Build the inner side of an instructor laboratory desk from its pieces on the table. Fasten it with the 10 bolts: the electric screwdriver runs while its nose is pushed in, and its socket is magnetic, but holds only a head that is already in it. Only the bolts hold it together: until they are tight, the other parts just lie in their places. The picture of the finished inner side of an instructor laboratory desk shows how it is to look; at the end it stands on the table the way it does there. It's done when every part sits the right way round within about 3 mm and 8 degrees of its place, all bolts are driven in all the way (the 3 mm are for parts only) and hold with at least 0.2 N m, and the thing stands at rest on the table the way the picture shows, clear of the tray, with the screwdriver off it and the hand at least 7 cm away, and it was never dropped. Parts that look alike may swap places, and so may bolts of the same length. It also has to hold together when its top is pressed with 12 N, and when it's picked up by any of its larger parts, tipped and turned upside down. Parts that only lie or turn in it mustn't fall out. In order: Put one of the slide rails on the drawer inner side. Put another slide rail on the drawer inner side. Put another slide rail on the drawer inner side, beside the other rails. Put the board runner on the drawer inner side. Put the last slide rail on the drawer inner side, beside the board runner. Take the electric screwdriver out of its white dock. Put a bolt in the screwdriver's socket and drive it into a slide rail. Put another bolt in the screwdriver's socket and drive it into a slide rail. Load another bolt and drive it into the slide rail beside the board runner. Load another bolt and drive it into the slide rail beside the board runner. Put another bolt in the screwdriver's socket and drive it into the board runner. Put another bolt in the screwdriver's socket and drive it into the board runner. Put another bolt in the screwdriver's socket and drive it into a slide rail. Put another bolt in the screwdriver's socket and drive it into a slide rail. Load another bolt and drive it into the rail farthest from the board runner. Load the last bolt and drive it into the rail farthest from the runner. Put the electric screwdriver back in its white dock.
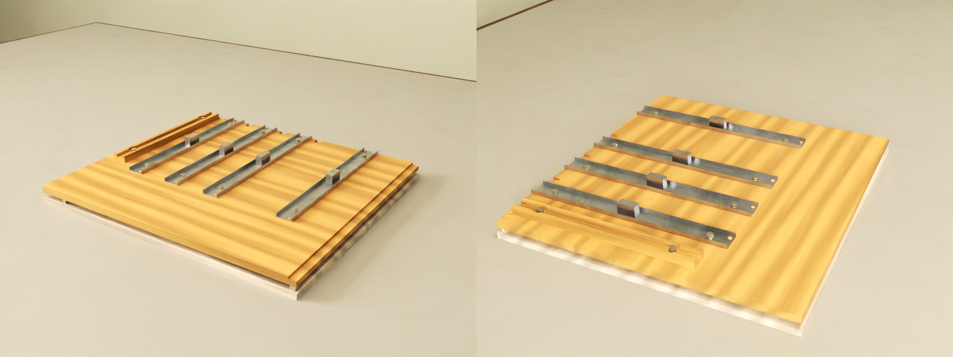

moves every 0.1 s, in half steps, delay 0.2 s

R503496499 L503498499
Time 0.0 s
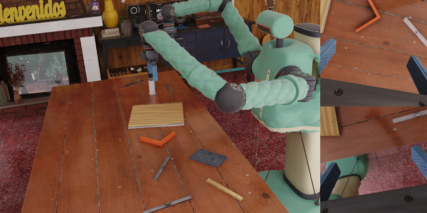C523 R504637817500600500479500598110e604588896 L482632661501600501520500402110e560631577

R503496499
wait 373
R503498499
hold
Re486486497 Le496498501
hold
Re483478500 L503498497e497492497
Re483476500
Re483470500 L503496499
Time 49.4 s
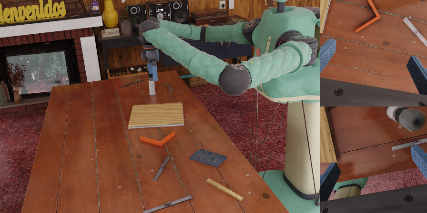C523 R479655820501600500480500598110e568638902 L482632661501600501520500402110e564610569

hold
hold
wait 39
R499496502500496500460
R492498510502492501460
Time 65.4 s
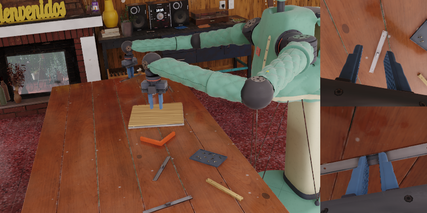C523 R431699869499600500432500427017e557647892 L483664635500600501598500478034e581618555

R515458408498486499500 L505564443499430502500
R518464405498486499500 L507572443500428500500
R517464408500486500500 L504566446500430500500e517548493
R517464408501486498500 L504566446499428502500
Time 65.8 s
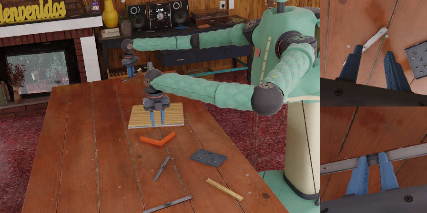C523 R434691849499600500440499420017e554648890 L484679622500600500595500532034e588623550

R519466409501486498500e465506467 L506566447499430502500
R524468407498484499500 L504562444500430500500
R531476409498486499500 L504556451500436500500
R538484409500486500500 L506548460499448502500
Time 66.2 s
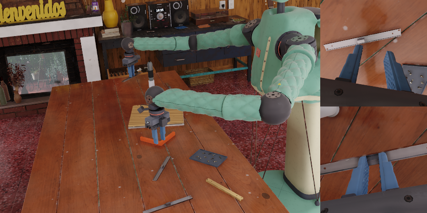C523 R438684828500600500449500414017e550649886 L485694610499600500565501576034e594631548

R544490409500484500500 L504534470499462502500
R550502418498484499500 L505518480500478500500
R557510422498484499500 L503508491500490500500
R562516424500486500500
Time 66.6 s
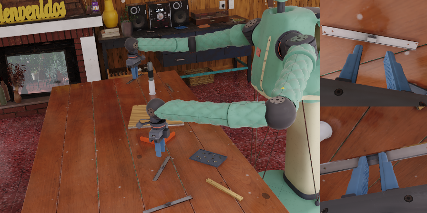C523 R446682809500600500459500409017e547650883 L486704602499600500534501594034e598635546

R565518427500486500500
R568522432498486499500
R570524433498486499500
R570524438501486498500
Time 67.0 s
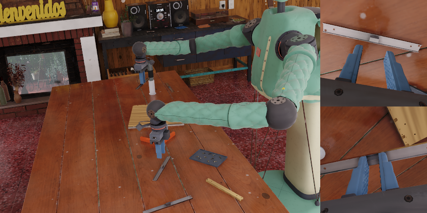C523 R459686793500600500470500405017e547654882 L486704602499600500532501595034e599636546

R571526436501486498500e491520484
R571526436498486499500
R572524434498486499500
R574526433500486500500
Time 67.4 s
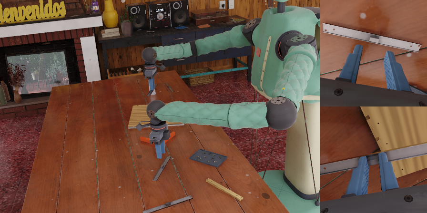C523 R474692779500600500480500402017e547658880 L486705602499600500532501595034e599636546

R573526434500486500500
R570526438500486500500
R565526440498486499500 L502498501
R556528449498488499500
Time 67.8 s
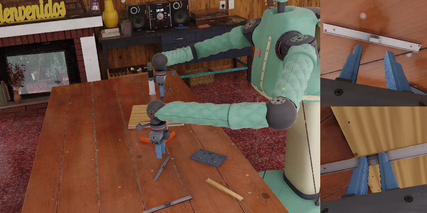C523 R490699765500600500491500400017e546663877 L486704601499600500532501595034e599636546

R545528463501492498500
R529526476500494500500
R515518488
R506512496
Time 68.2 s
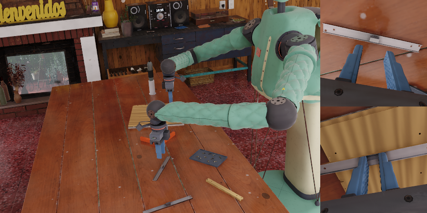C523 R500705755500600500498500400017e544669872 L486705601499600500532501595034e599636546

R503506499
hold
hold
hold
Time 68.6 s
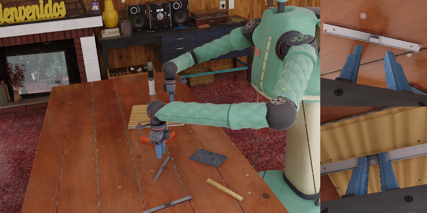C523 R501708753500600499499499400017e544671871 L486705601499600500532501595034e599636546

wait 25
R501500503
R501502503
R503508503
R504514501
R502518501
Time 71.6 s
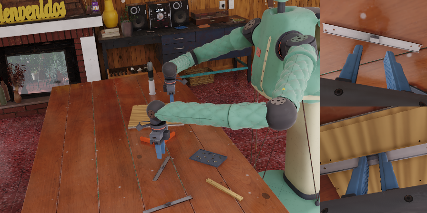C523 R501709754500600499499499400017e544671871 L486705601499600500532501595034e599636546

R499518502
R501514503
R502508501
R502502501501498498500
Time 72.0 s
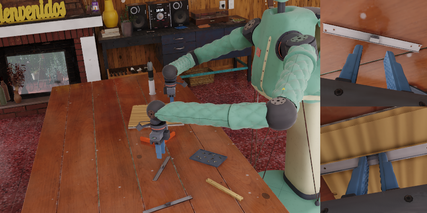C523 R501713754500600499499499400017e545673871 L486705601499600500532501595034e599636546

hold
R501498503500500500500
hold
R502498501
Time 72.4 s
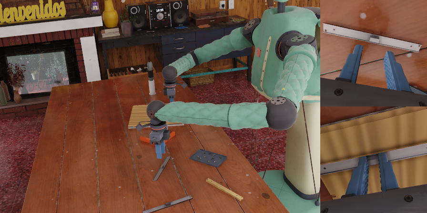C523 R501714754501600500500500400017e546673871 L486705601499600500532501595034e599636546

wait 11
R502500501
hold
R502502501
R501502503
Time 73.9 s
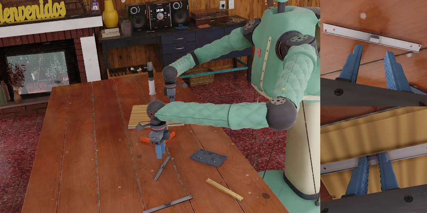C523 R501714754501600500500500400017e546673871 L486705601499600500532501595034e599636546

R503502503
R504502501
hold
hold
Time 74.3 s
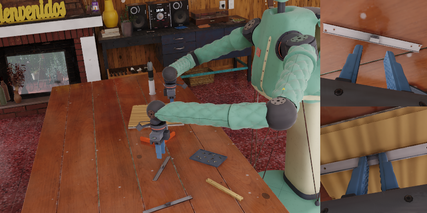C523 R501715754501600500500500400017e546673871 L486705601499600500532501595034e599636546

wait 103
R502502501500500500514 L502502501
R502502501500500500513 L502510501
L503522503
L501534503498500499500
R501494503 L501540503
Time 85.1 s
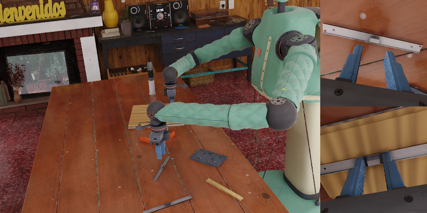C523 R502716754501600500500500400031e546674871 L486706601499600500532501595034e599636546

R501486503 L501538503
R502472501 L503530503
R502456501 L502520501
R502448501 L502512501
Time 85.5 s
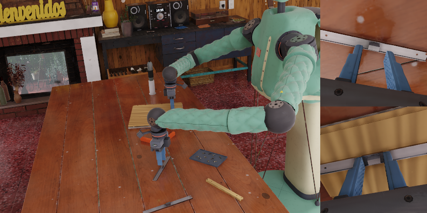C523 R501715754501600500500500400030e546673871 L486715602500600499532501595034e598640547

R502450501 L501508503
R502462501 L501506503
R502476501 L502504501
R501488503
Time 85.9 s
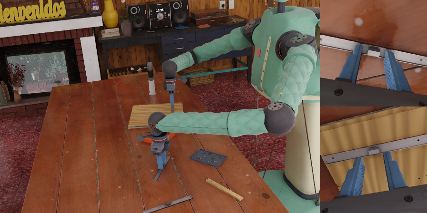C523 R502705754501600500500500400030e544670871 L486719602500600499532501595034e598641548

R501494503 L502498501
hold
L501496503498500499476
hold
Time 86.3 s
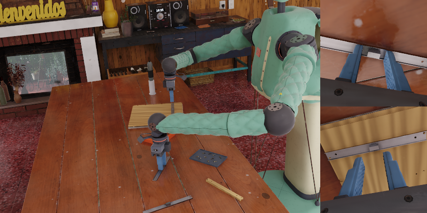C523 R501702754501600500500500400030e543669871 L486720602500600499532501595034e598642548

hold
L502498501
hold
hold
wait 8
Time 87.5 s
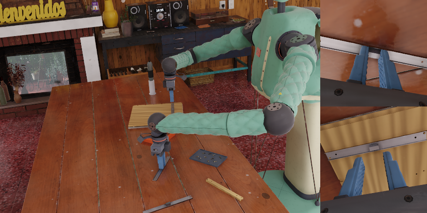C523 R502702754501600500500500400030e543669871 L486719602500600498532502595017e597642548

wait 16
R502496501500500500504
R503496510500506500500 L502492501
R504496518500514500500 L502484501
R506494538500528500500 L501470503
R505490559500542500500 L500456506500502500500
R507490577500556500500 L500452519500510500500
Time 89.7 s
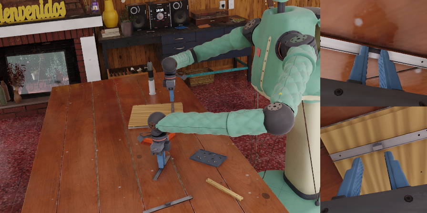C523 R502702756501600500492500400034e544668872 L486718602500600498532502595017e598641548

R510490586500564500500 L500456536500520500500
R510490592500568500500 L498468561500532500500
R510490592500568500500 L496482579500540500500
R508490592500570500500 L496492592501548498500e445504532
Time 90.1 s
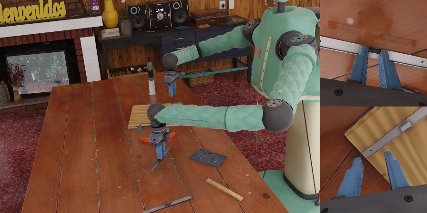C523 R503700773501600499451500413034e555663885 L486709607500600498542502591017e596639548

R508490592500570500500 L498494597503552499500
R506490593502572501500 L498494597502552501500
R505490595502572501500 L500494597502552501500
R503496596500574500500 L498496597500552500500
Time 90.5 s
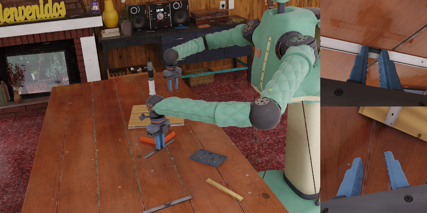C523 R505698793500600499414500450034e570653899 L484707627500600499572501570017e587639553

R500500597500574500500 L497496594500550500500
R496502598500574500500 L496496596503552499500e438502551
R492504597500572500500 L498494597503552499500
R490508590500570500500 L499494595500550500500
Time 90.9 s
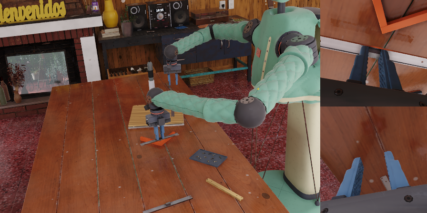C523 R505698815500600500400500504034e585637910 L483707649500600499593501537017e576640561

R488510591502570501500 L501496596500552500500
R488510589502570501500 L497492594502552501500
R488508591500570500500 L494492595502552501500
R488508591500570500500 L496494596502552501500
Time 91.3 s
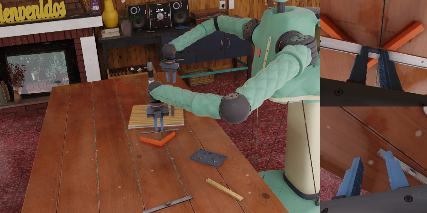C523 R502701835500600500416500554034e596622915 L482706670500600500600500499017e564640572

R488508591500570500500 L496494596502552501500
R491508580502562501500 L497494594502550501500
R494506566502552501500 L498494597500552500500
R496502543500534500500 L500494593500552500500
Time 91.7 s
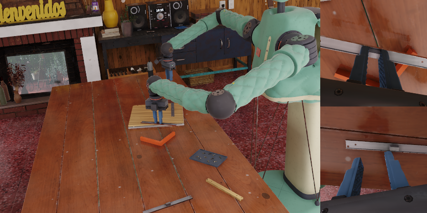C523 R498704855500600500454500589034e602611917 L481706692500600501592500460017e553640584

R498500525500520500500 L499492595502552501500
R499498508 L498494592502550501500
L498494597502552501500
L496494596500552500500
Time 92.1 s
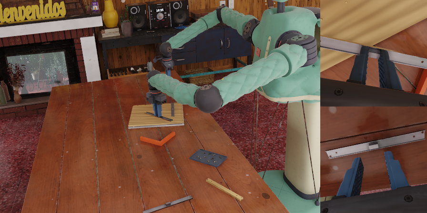C523 R497705863500600500476500597034e604607917 L480705713501600501569500428017e542640600

R503496499 L497492594500550500500
L500492593501550503500
L500492593501550503500
L498496584502546501500
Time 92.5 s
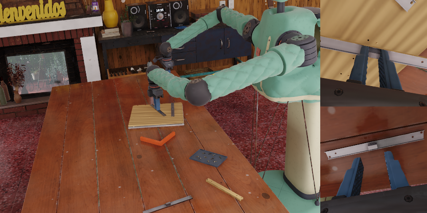C523 R497705864500600500476500597034e604607917 L479704734501600501536500407017e534639617

L500502574502540501500
L499510551500530500500
L500514530500518500500
L502512513
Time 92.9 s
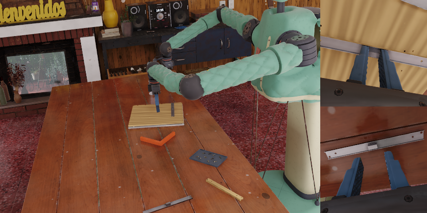C523 R497705863500600500475500597034e604607917 L479705752501600501505501400017e528638633

L503508503
hold
hold
hold
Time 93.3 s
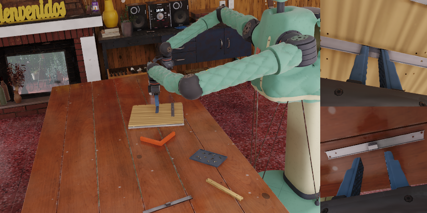C523 R497705863500600500475500597034e604607917 L479708755501600501499501400017e528639638

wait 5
L503498499
hold
hold
hold
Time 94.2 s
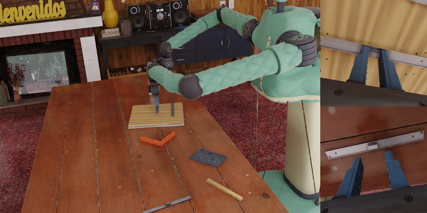C523 R497705863500600500475500597034e604607917 L479708755501600501499501400017e528639638

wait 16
L503502499499502502500
L503508497501502503500
L503514497
L503516497501500503500
L503514499
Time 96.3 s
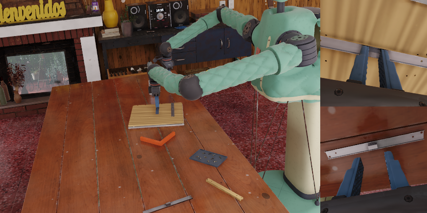C523 R497705863500600500475500597034e604607917 L479710755500600501499501400017e528640637

L503506499
L503500499
L503498499
hold
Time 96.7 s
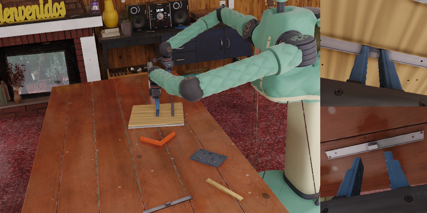C523 R497705863500600500475500597034e604607917 L479713755499600501498501400017e528642637

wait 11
L503498499
hold
L503500499
L503500499
L503502499
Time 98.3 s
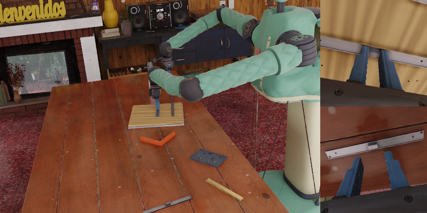C523 R497705863500600500475500597034e604607917 L479713755499600501498501400017e528642637

L503502499
L503502499
L503500499
hold
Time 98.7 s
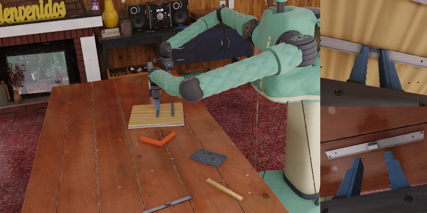C523 R497705863500600500475500597034e604607917 L479714755499600501498501400017e528642637

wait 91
R503500499 L503500499500500500515
R503510499 L503500499500500500513
R503522497499502502500
R503536497
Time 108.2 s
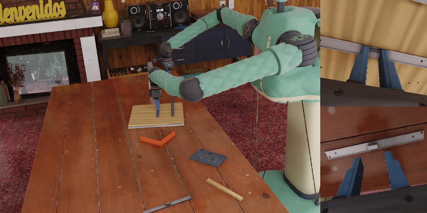C523 R497706863500600500475500597034e604607917 L479714755499600501498501400017e528642637

R503540497 L503492499
R503536497 L503484499
R503528499 L503472499
R503518499 L503456499
